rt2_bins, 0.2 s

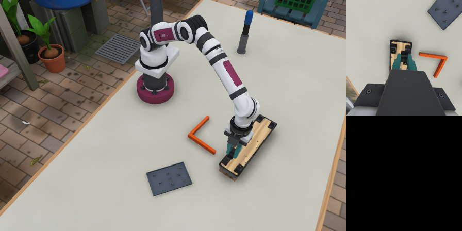R 449 -214 873, -1 0 -100, -99 14 1, 17. Camera 539 -804 1764, -31 55 -78, 87 49 1

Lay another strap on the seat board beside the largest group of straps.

0 150 145 118 128 128 123 217
